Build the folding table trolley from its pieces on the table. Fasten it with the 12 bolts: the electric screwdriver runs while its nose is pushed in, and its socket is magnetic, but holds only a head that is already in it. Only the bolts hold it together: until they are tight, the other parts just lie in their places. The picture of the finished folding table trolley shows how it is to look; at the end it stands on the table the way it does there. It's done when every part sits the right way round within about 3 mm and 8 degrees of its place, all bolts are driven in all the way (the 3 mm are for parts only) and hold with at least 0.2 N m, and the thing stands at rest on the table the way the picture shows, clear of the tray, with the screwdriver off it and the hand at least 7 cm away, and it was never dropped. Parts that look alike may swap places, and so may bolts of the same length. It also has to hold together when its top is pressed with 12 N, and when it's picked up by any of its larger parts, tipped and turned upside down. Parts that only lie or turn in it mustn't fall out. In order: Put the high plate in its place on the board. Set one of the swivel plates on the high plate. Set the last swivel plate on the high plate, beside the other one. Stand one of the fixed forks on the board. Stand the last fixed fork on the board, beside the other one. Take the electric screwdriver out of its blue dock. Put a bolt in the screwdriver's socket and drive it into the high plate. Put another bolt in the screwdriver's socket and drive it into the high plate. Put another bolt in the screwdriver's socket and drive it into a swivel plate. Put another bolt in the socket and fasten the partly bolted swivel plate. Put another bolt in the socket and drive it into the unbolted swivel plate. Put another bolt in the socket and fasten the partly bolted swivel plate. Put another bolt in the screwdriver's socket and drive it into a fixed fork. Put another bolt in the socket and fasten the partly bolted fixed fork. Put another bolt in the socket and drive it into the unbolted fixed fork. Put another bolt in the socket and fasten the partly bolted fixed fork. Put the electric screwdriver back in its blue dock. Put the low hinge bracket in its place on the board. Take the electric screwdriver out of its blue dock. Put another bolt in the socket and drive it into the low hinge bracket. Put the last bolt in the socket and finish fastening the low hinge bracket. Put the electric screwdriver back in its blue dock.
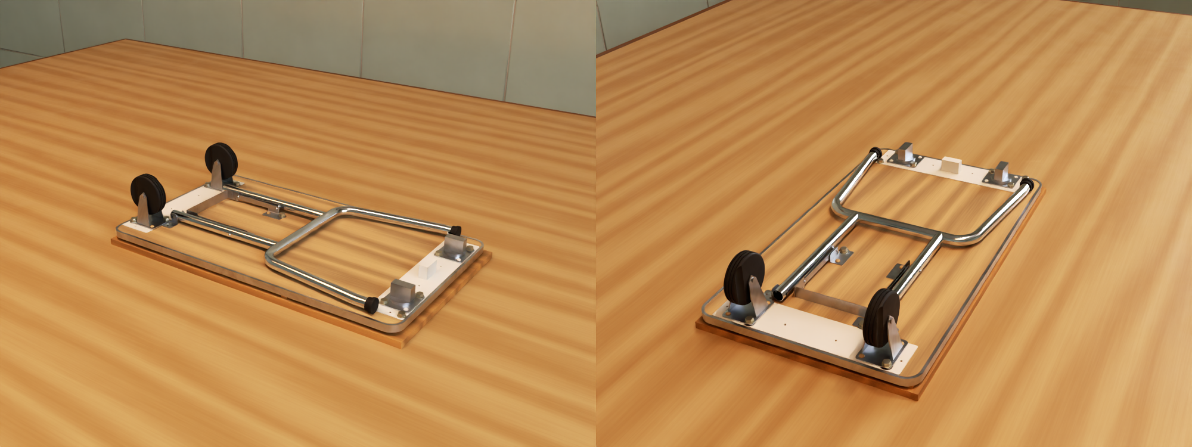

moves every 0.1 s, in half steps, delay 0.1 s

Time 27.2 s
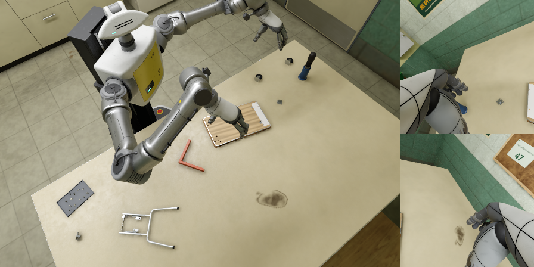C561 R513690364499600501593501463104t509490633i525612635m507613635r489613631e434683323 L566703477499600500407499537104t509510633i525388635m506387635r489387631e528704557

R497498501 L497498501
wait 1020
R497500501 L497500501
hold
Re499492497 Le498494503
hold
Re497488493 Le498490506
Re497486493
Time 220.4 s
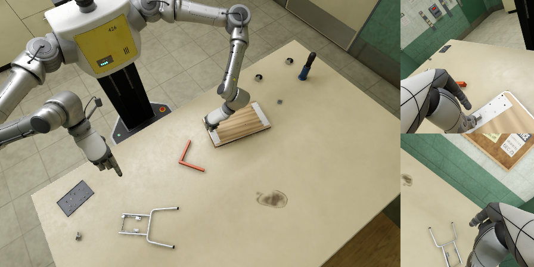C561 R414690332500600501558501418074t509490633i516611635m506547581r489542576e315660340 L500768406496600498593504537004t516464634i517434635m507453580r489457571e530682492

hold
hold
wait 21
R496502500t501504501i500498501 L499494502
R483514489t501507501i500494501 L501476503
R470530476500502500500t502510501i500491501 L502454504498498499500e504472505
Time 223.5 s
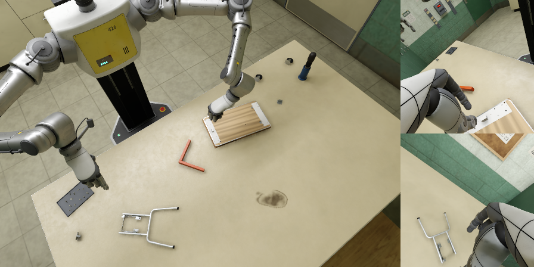C561 R400704320500600502551502414047t512507634i516593636m506548580r490544571e302664344 L506749411498600498590503543004t516464634i517434635m507453580r489457571e531671500

R440554452500518500500t502509500i500491500 L550438541501486498500
R438552453500518500500t502509500i500491500 L547444542504486498500
R437552450500520500500t502508500i500490499 L545448541504488498500
R439554447500520500500t501508500i499489499 L540452538503490499500
R442556446497520501500t501508500i500488500 L538454534501492498500
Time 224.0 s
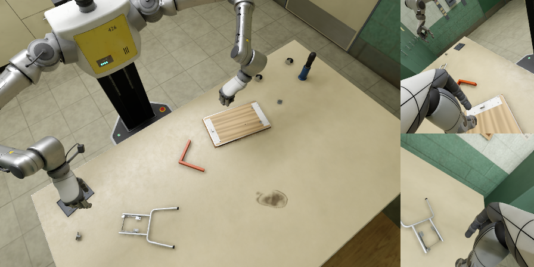C561 R384719306500600502535502406025t514522634i517578635m506547580r490544571e290666350 L519734422500600500584500554004t516464634i517434635m507453580r489457571e530659514

R441558448497522501500t501509500i500489500 L534460529501494498500
R440558450500522500500t501510500i500495500 L529466526503496499500
R442556453500522500500t501510500i500496500 L522470521502498501500
R444558454497522501500t500501499i500497499 L518476516500498500500
R447562457497522501500t500505498i501489497m500500498r500500498 L511486509
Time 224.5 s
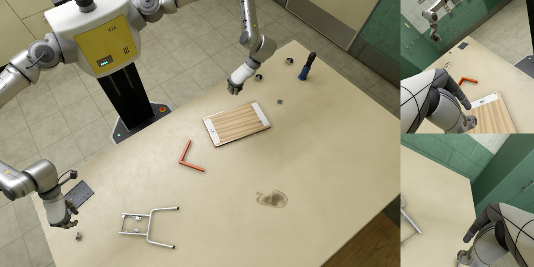C561 R368736291500600502515502401006t516535634i517567636m506547580r490544571e285670353 L527724428501600500582499558004t516464634i517434635m507453580r489457571e528653521

R452564460500522500500t501511496i503484495m500500496r500500497
R462560466500520500500t501515496i503484495r500500497 L499498502
R471556474497516501500t500511497m500500497r500500497
R479550484497512501500t500508497m501500497r500500497
R488546492499508502500t500507498i501495498m501500497r500500497
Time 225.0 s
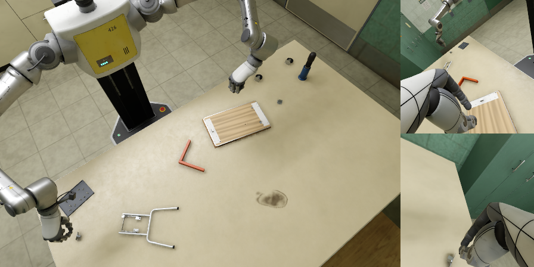C561 R357752282500600502498502400000t517542632i519554632m506548576r490544567e286677353 L528723429501600501581499558004t516464634i517434635m507453580r489457571e528653522

R495536497t499495502i498510503m500499505r500500505
R499526502m500500506
R499514502498500499500
hold
hold
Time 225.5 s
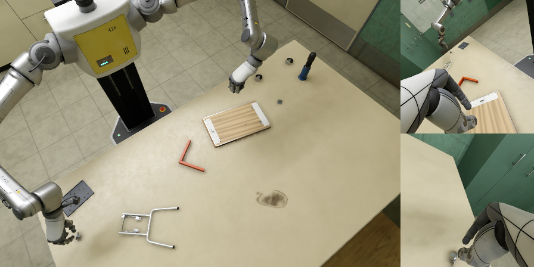C561 R356761281500600502495502400002t516538634i517563635m507547580r490544571e288682353 L528723429501600501582499558004t516464634i517434635m507453580r489457571e528653522

hold
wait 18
R499508502
R502522501499500497500
R502534501
R500540500498500499500
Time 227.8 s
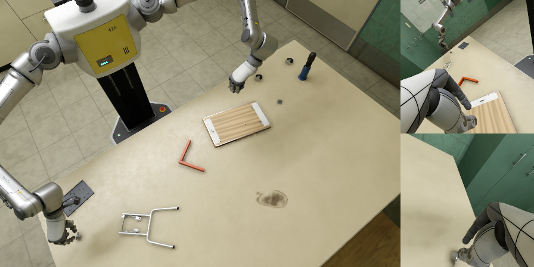C561 R356763281501600502495502400002t516537634i517564635m507548580r490544572e288684353 L528723429501600501581499558004t516464634i517434635m507453580r489457571e528653522

R500540500498500499500
R501536503
R498528503498500499500
R498520503
R501510503
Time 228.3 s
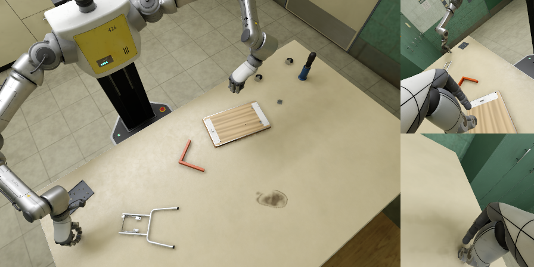C561 R356773280502600501495501400002t516537634i517564635m507548580r490544572e290689353 L528723429501600501582499558004t516464634i517434635m507453580r489457571e528653522

hold
R499498502
R499498502
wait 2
R497498501
R492498502
R483496504
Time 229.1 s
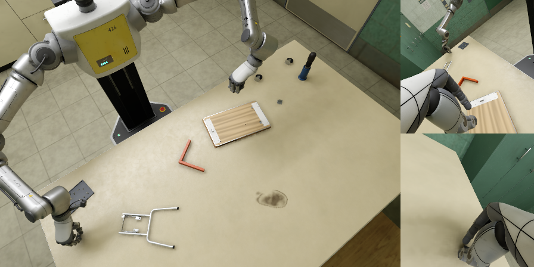C561 R356775280502600501495501400002t516537634i517564635m507548580r490544572e290690353 L528723429501600501581499558004t516464634i517434635m507453580r489457571e528653522

R482494503
R482492503
R483492504
R483496504
R482498503
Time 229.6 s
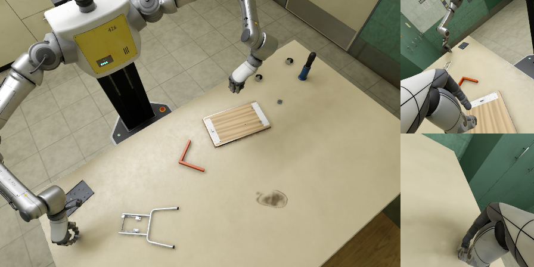C561 R352774281502600501495501400002t516537634i517564635m507548580r490544572e287688354 L528723429501600501581499558004t516464634i517434635m507453580r489457571e528653522

R485498502
R492494502
R496490502
R496484502
R496478502
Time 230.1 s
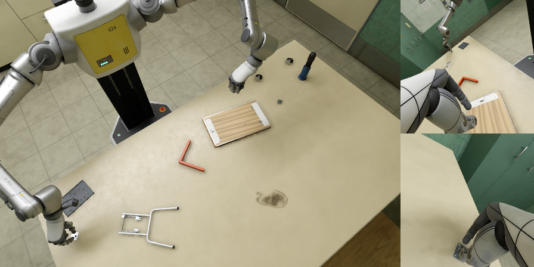C561 R349773281502600501495501400002t516537634i517564635m507548580r490544572e285687355 L528723429501600501581499558004t516464634i517434635m507453580r489457571e528653522

R497474501
R499474502
R499478502
R498486499
R498492499
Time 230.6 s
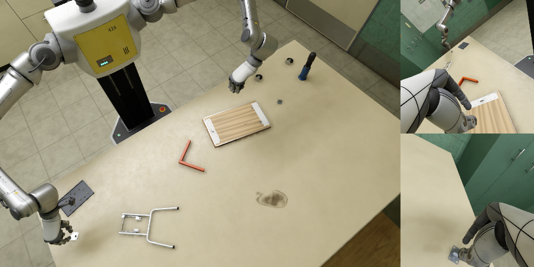C561 R349767281502600501495501400002t516537634i517564635m507548580r490544572e284683355 L528723429501600501582499558004t516464634i517434635m507453580r489457571e528653522

hold
hold
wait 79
R498500503t499497500i499503500
R496502502t499495500i499505500
R496508502501500503500
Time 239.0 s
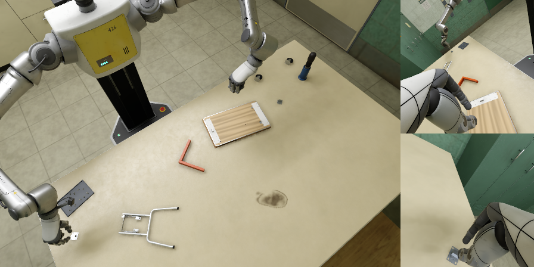C561 R348767281502600501495501400005t516536634i517565635m507548580r490544572e283683355 L528723429501600501581499558004t516464634i517434635m507453580r489457571e528653522

R498524503
R498536503
R498536503
R499528502499500502500
R500522504
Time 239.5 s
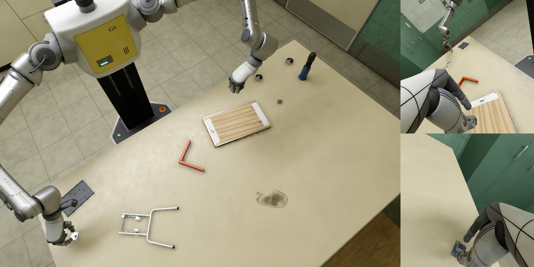C561 R348774281501600501495501400010t516532634i516568635m507548580r490544572e285687355 L528723429501600501581499558004t516464634i517434635m507453580r489457571e528653522

R500516504
hold
R499500502
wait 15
R498496499
Rt500503500i500496500
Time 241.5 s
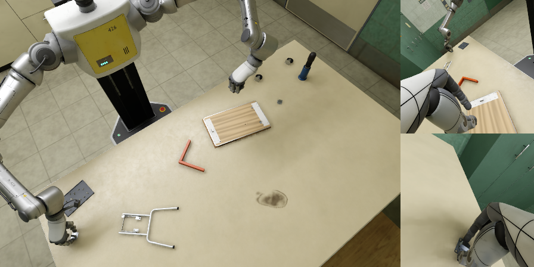C561 R348777281500600501495501400010t516532634i516568635m507548580r490544572e286689355 L528723429501600501581499558004t516464634i517434635m507453580r489457571e528653522

Rt501504500i501495500
Rt501504500i501495500
Rt501504500i501495500
Ri500495500
Rt500503500i500495500
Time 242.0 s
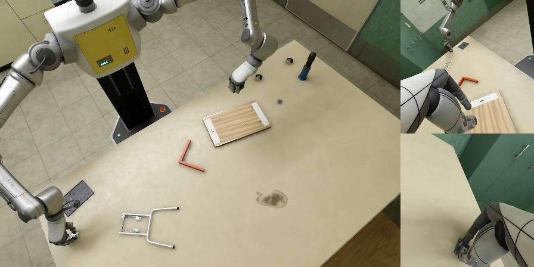C561 R348777281500600501495501400002t516537634i517563636m507548580r490544572e286689355 L528723429501600501581499558004t516464634i517434635m507453580r489457571e528653522

Rt500503501i500494500
Rt500499500i500498499
Rt500506498i501492497m500499499r500500499
Rt501513495i502487494m500500496r500500497
Rt502518493i503484493
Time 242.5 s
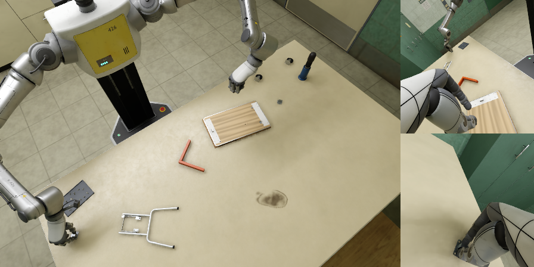C561 R348777281500600501495501400000t516538635i518559636m507547580r490544571e286689355 L528723429501600501581499558004t516464634i517434635m507453580r489457571e528653522

Rt502517494m500500496r500500497
Rt502517494i503484494m500500497r500500497
Rt501516495m500500497r500500497
Rt502516494m500500497r500500497
Rt501516494m500500497r500500497
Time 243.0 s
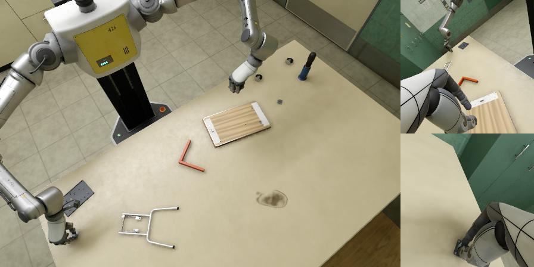C561 R348777281500600501495501400000t517540634i518558636m507548574r490544566e286689355 L528723429501600501582499558004t516464634i517434635m507453580r489457571e528653522

Rt501516494m500500497r500501497
Rt501516494m500500497r500501497
Rt502516494m500500497
Rt502516494m500501498r499501498
Rt502516494
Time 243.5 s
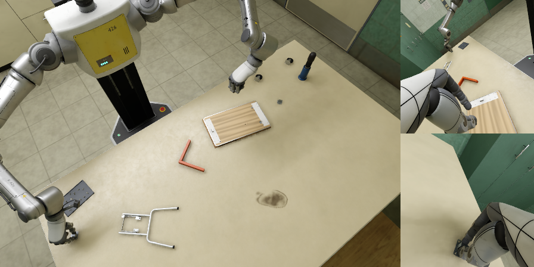C561 R348777281500600501495501400000t517540634i519558636m507548569r490545562e286689355 L528723429501600501581499558004t516464634i517434635m507453580r489457571e528653522

Rt502516494m500501499r499501499
Rt502516494r500501499
Rt502516494
Rt502516494
Rt502516494
Rt502516494
Rt502516494
Rt502516494
Rt502516494
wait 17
Rt504516494
Rt504516494
Rt504516494
Rt504516494
Rt504516494
Rt504516494
Rt504516494
Rt504516494
Rt504516494
Rt504516494
Rt504516494
Rt505516494
Rt505516494
Rt505516494
Rt505516494
Rt505516494
Rt505516494
Rt505516494
Rt505516494
Rt505516494
Rt505516494
Rt505516494
Rt505516494
Rt505516494
Rt505516494
Rt506516494
Rt506516494
Rt506516494
Rt506516494
Rt506516494
Rt506516494
Rt506516494
R499494502t506514495i502485494 L501498506
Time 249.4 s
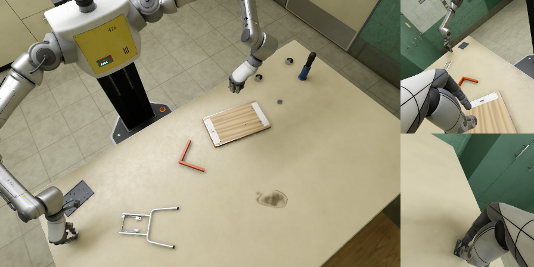C561 R348777281500600501495501400000t517540634i519558636m507549568r489547560e286689355 L528723429501600501581499558004t516464634i517434635m507453580r489457571e528653522

R500476500t506512496i501487495 L509498523
R506458502501500498500t506511497i501488496 L520500543
R535460508506500494500t506510497i501489496 L529500562e489484529
R567474514510500492500t505509497i501490496 L534500569
R584490518511500490500t505509497 L533500564
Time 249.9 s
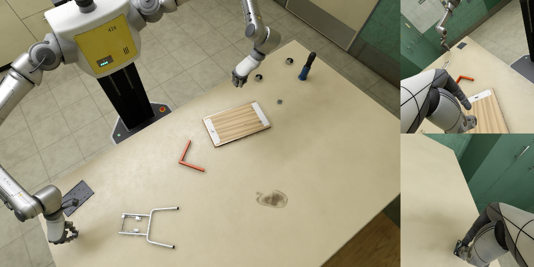C561 R353770282503600504495504400000t517540634i518558636m507549568r489547560e286686354 L533723439501600500581499558004t516464634i517434635m507453580r489457571e526650527

R590500522511500490500t505509498i501491497 L528500556
R592502528513500491500t505508498 L520498546
R594498531512500493500t504508498 L514498537
R593496533509498494500t504508498 L508498521
R593496536509498494500t504508498i501491497e559532486
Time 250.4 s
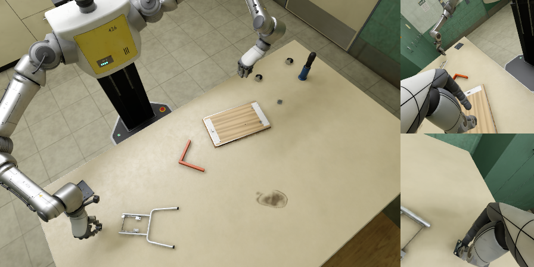C561 R378770289510598514496515401000t517540634i517559636m507549568r489547560e298692349 L540723451501600500581499558004t516464634i517434635m507453580r489457571e523647535

R592498538509498494500t504508498
R591498539508498495500t504508498
R589496543507496497500t504508498
R588494544507496497500t504508498
R586492548507496497500t504508497i501492497
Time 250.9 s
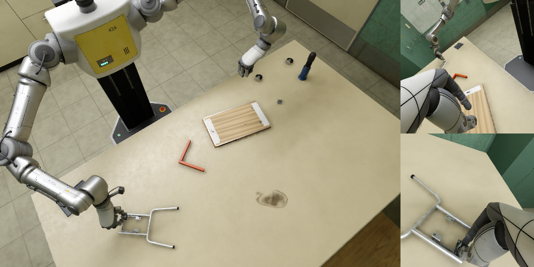C561 R404770300514597522499522402000t517539634i517559636m507549568r489547560e314699345 L540723452501600501582499558004t516464634i517434635m507453580r489457571e522647536

R583492548504496498500t504508497
R582492550504496498500t504508498
R583492553504496500500t504508498e571518500
R583490553504496500500t504508498
R583492553503494499500t504508497
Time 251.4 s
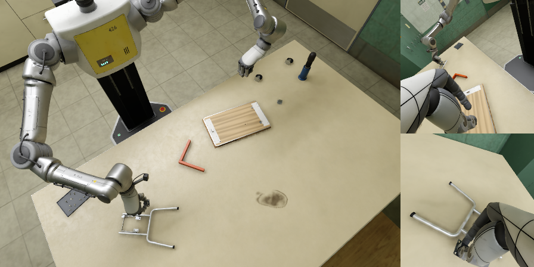C561 R427768313514595527503527404000t517540634i517559636m507549568r489547560e332702343 L540723452501600501582499558004t516464634i517434635m507453580r489457571e522647536

R582488554501494498500t504508497
R579488558502496501500t504508498
R577486558502496501500t504507498
R577486561499494502500t504508498e580506516
R574488566499494502500t504508498
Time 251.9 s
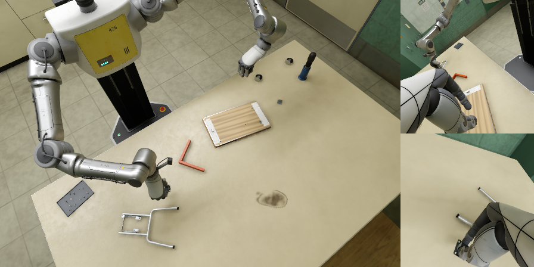C561 R450765328512595529507528404000t517539634i517559636m507549568r489547560e352703345 L540723452501600501582499558004t516464634i517434635m507453580r489457571e522647536

R572490570499494502500t504508498
R573486568496492502500t504508498
R573486568496492502500t504508498
R572486570494494501500t504508498e583496537
R571486571494494501500t504508498
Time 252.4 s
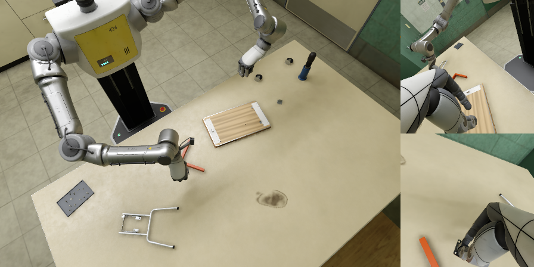C561 R471763347508596527513526404000t517540634i517559636m507549568r489547560e374702350 L540723452501600501582499558004t516464634i517434635m507453580r489457571e522647536

R566486575493492503500t504508497
R564486579492492502500t504508497
R563488580487492501500t504507498e584474547
R562490582486492503500t504507498e586458550
R559492583485492502500t504507498e584458558
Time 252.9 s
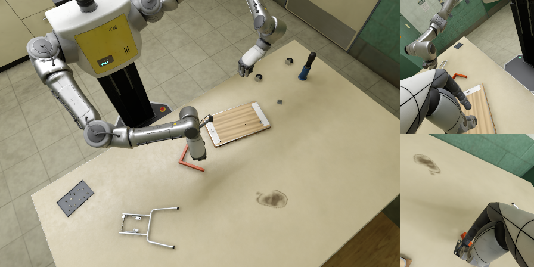C561 R490760368503598519519518404000t517539634i517559636m507549568r489547560e395698362 L540724452501600501582499558004t516464634i517434635m507453580r489457571e522647536

R553494584483492501500t504508498
R545500581481492500500t504508498
R536506578479492499500t504508498e562476570
R523518567481492497500t504508498e553470565
R513528551482492498500t504508498
